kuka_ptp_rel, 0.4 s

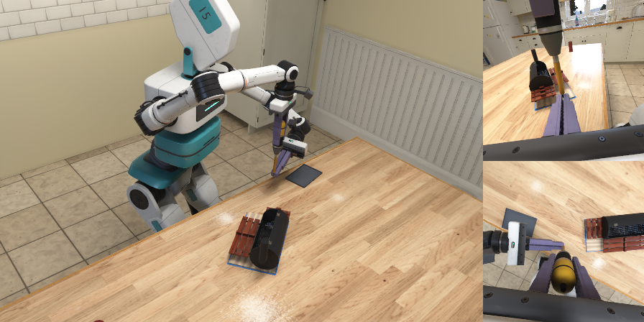R joints 129 8 -108 81 -50 87 65, 433 0 276, 0 -1 -100, 0 -100 1, 36. L joints 40 46 -50 105 -65 53 -62, 430 12 118, 0 -94 -35, -100 0 0, 3. Torso joints 279. Base. Camera 935 -1310 1094, -37 75 -55, 88 48 6

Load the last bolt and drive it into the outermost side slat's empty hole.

R: PTP_REL {A1 -0.19, A2 0.01, A3 -0.10, A4 0.26, A5 -0.16, A6 -0.32, A7 0.14}
R: GRIP(26.0)
L: GRIP(5.4)
